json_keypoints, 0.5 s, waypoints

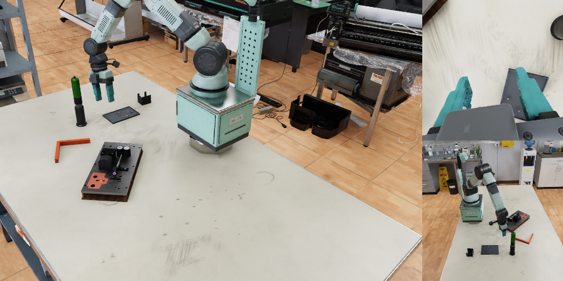R 288 -375 150, 4 21 -98, 33 -92 -19, 60. Camera 1001 1020 933, -59 -60 -54, -74 68 5
{"arm": {"points": [283.5, -400.5, 267.2, 274.6, -337.9, 157.6, 301.5, -412.1, 142.5]}}

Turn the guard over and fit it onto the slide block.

{"arm": {"points": [165.3, -461.8, 260.7, 182.5, -394.9, 153.7, 201.1, -477.0, 139.4]}}
